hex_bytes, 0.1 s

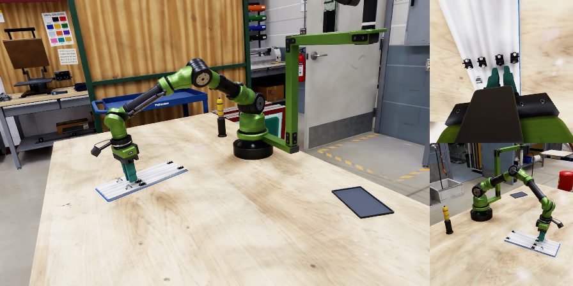R -332 437 941, 5 100 5, 67 1 -74, 13. Camera 473, -3 33 94, 100 8 0

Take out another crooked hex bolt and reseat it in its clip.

8037FF7DA800800800DC0
